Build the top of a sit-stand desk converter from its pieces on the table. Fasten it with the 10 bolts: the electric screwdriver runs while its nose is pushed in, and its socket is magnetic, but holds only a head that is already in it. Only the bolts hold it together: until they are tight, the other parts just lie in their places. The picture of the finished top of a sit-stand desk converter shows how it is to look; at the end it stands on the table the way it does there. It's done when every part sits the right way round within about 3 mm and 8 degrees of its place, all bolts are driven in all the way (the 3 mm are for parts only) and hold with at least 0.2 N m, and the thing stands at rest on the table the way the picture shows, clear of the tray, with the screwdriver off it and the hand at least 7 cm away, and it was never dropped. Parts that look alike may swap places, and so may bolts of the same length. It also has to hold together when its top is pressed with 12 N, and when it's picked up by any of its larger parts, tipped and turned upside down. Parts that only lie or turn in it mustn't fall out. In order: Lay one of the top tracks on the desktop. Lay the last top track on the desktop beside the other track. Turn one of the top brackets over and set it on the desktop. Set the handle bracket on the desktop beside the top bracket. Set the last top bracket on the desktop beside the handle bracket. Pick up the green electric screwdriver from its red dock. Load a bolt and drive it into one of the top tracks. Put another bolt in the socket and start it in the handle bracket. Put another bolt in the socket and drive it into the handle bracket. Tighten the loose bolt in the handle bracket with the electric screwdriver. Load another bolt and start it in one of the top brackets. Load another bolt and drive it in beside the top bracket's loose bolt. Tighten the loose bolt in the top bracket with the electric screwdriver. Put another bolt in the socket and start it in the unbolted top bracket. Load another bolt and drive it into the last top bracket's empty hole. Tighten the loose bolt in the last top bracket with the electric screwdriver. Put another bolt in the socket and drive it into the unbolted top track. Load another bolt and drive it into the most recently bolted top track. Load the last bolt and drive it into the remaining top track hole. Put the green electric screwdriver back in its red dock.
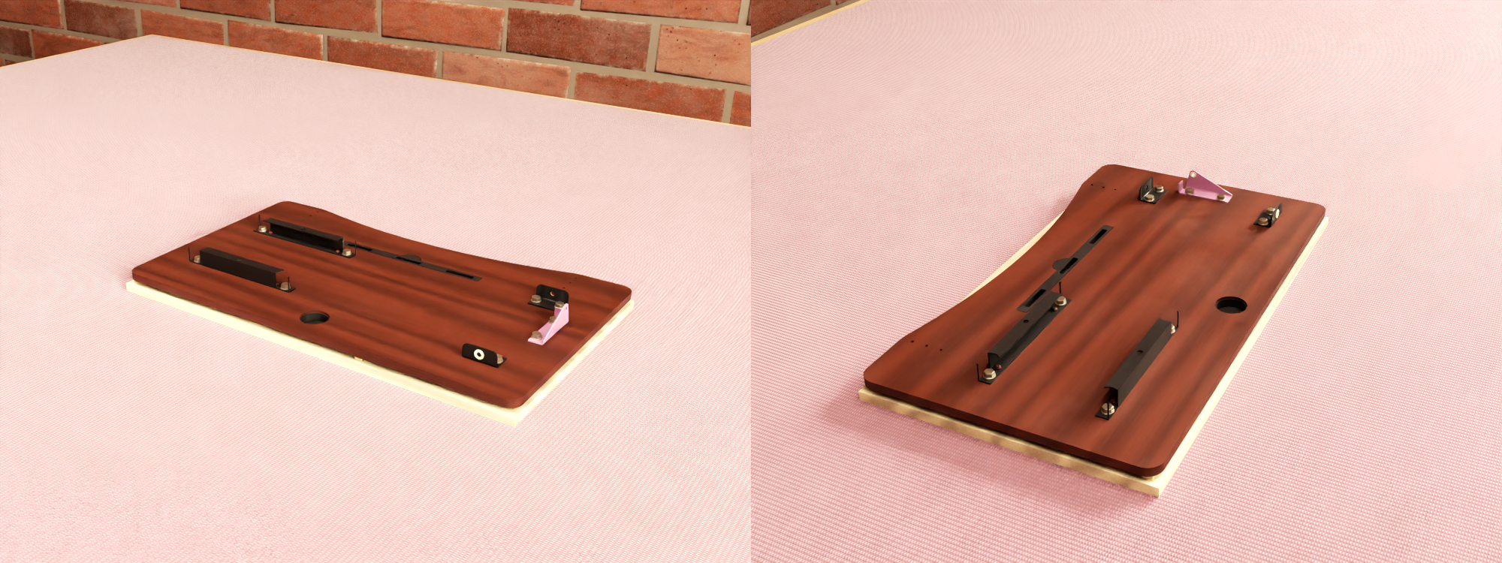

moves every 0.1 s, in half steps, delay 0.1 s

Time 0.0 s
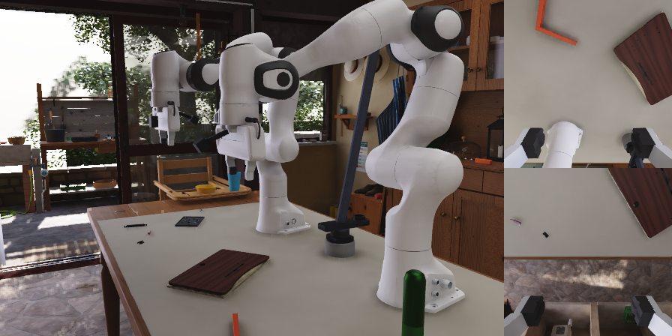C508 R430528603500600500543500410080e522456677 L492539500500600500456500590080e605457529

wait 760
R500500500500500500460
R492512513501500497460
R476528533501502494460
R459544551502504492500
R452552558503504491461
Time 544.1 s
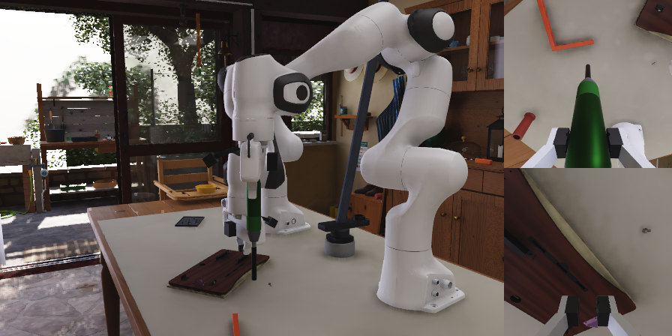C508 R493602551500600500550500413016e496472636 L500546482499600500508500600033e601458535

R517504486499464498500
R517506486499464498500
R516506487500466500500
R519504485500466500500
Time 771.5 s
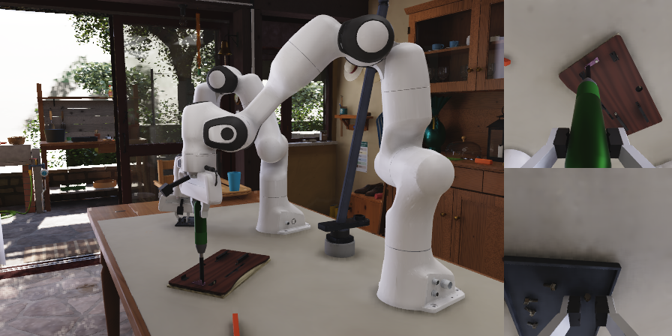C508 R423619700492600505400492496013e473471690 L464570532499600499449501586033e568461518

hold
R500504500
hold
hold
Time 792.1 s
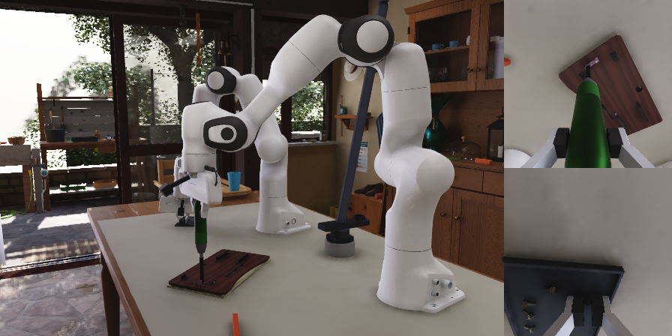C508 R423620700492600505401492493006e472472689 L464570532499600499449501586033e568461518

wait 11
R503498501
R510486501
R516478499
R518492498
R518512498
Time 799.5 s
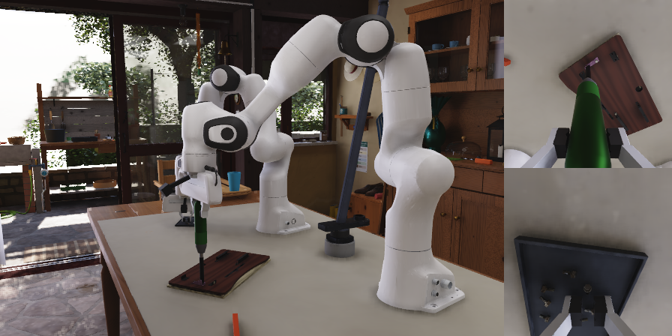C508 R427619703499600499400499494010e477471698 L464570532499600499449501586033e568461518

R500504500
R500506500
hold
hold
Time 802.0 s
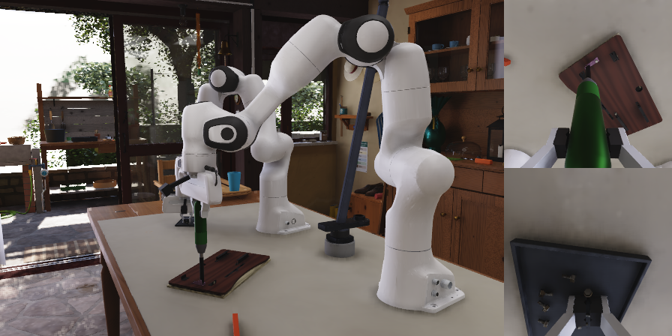C508 R427620703499600499400499494002e475471698 L464570532499600499449501586033e568461518

hold
hold
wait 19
R500488500
R500464500
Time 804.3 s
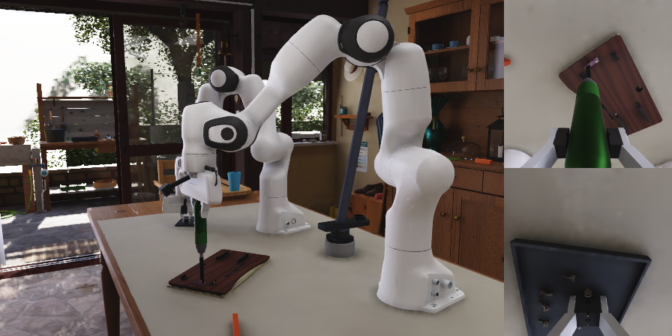C508 R427620703499600499400499494002e476471698 L464570532499600499449501586033e568461518

R503444486498496497500
R511440455494490492500
R520448425490486485500
R523460408486482483500
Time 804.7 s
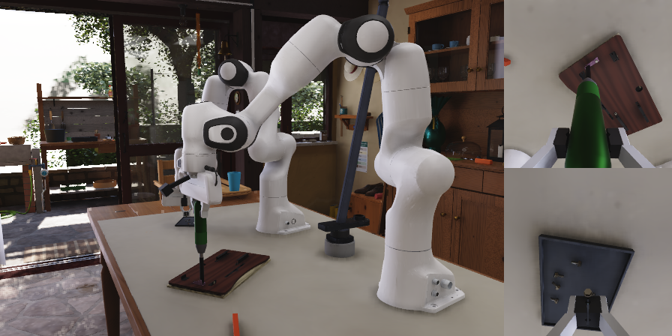C508 R429609697503600497401503489002e489463692 L464570532499600499449501586033e568461518

R525470400483480482500
R524474395483480482500
R525480393483480482500
R525488393482480483500
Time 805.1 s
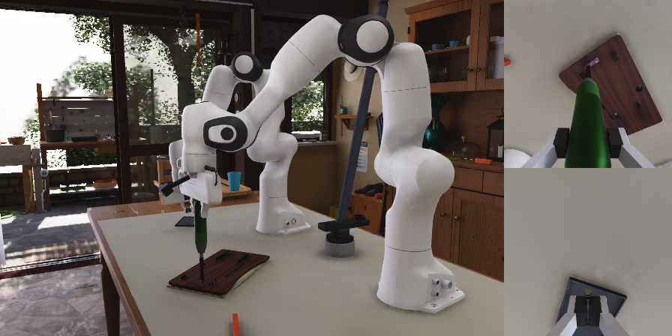C508 R434603676516598488404513474002e495460681 L464570532499600499449501586033e568461518

R525494393480480484500
R525498393480480484500
R527500391480480484500
R525500393478482485500
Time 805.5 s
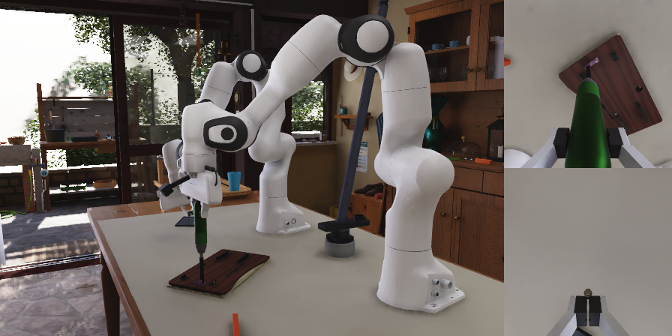C508 R440601654530593480411519458002e493460678 L464570532499600499449501586033e568461518

R526500394478482485500e465512509
R526500394478482488500
R526500394477482487500
R526500394477484487500e444526517
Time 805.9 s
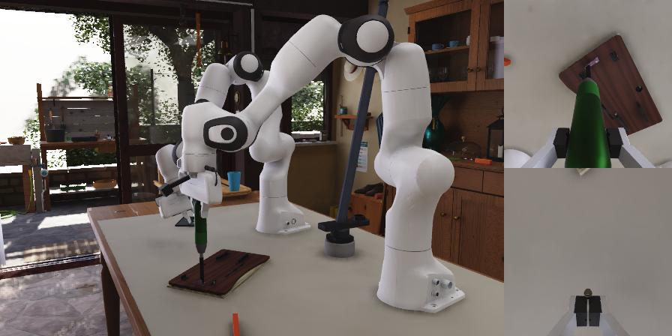C508 R446601631542586471420520444002e485463679 L464570532499600499449501586033e568461518

R525500393475484488500
R523500394476484489500
R522502395476486489500
R524504395473486489500
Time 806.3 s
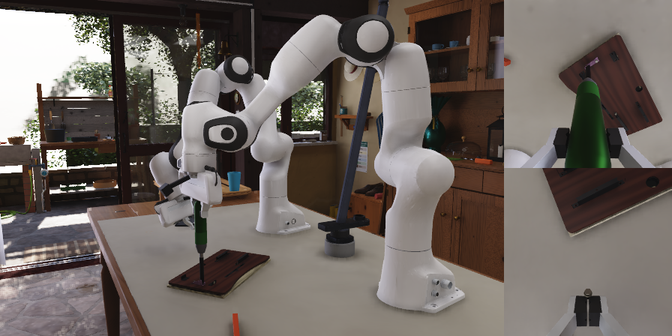C508 R451601609553577464429517431002e472471681 L464570532499600499449501586033e568461518

R524506395473486489500
R526508394473488489500e427566495
R525514397475488490500
R527520399475490490500
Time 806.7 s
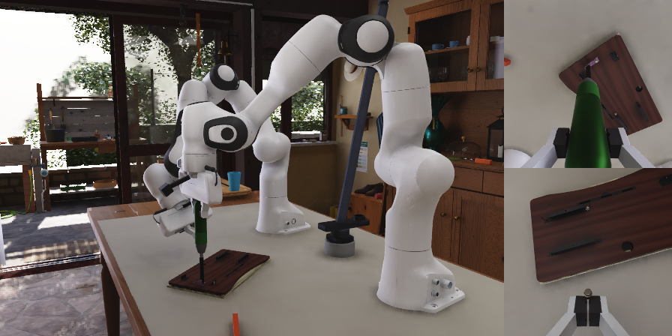C508 R456602587563564457438509422002e458484679 L464570532499600499449501586033e568461518

R529526409478492493500
R530538430483496497500
R527546451490498499500
R525546469
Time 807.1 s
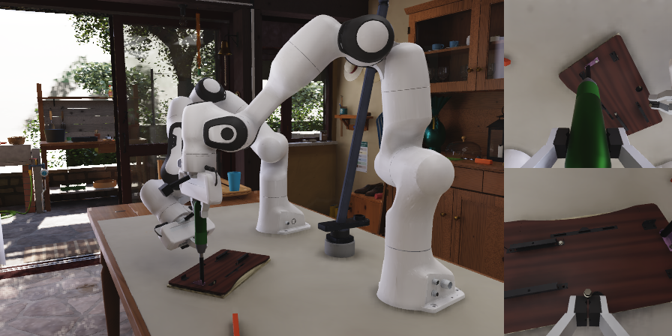C508 R463608570569555453444500417002e448498672 L464570532499600499449501586033e568461518

R520534482
R510522493
R502512499e494514502
R500506500
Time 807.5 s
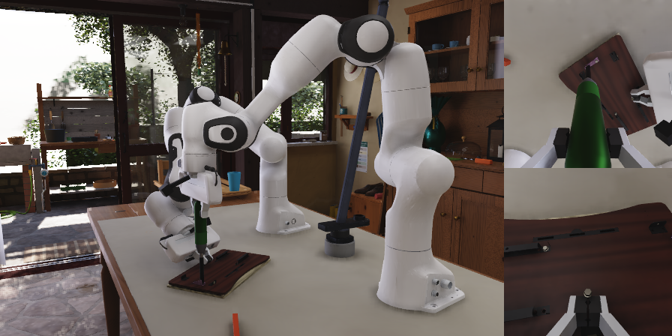C508 R466614567569555452443499418002e446502670 L464570532499600499449501586033e568461518

R500506500
R500506500
R501506502 L500496500
L500490500
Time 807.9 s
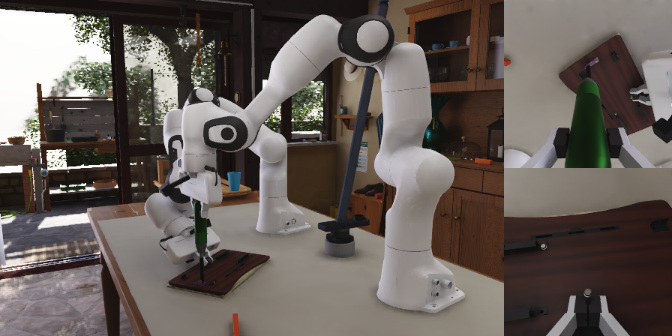C508 R466615566569555452444499417002e446503670 L464570532499600499449501586033e568461518

L498484501
L495480503
L490486507
L482494509
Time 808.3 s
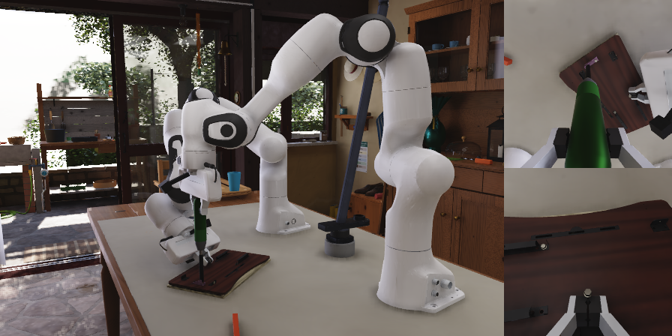C508 R466615566569555452443499418002e446503670 L464567533499600499449501586033e568461518

L479500512
L481500510
L484500508
hold
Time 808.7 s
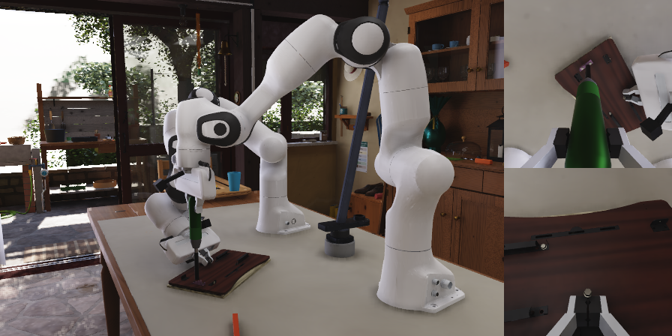C508 R466615566569555452443499418002e446503670 L459567535499600498449501586033e564463518

hold
hold
hold
hold
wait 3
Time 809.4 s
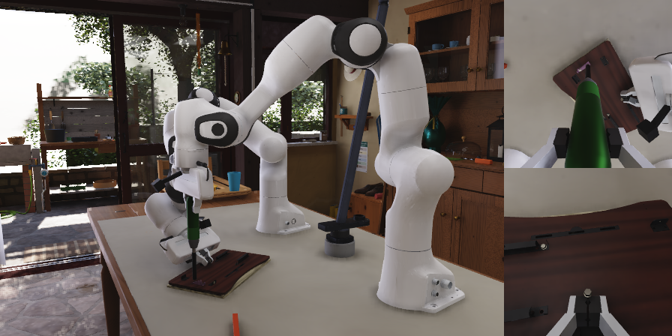C508 R466615566569555452443499418002e446503670 L459567535499600499449501586033e564463518

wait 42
L499498498
hold
hold
hold
hold
hold
hold
hold
hold
hold
hold
hold
hold
hold
hold
hold
hold
hold
hold
L500500500
L500504500
L500506500
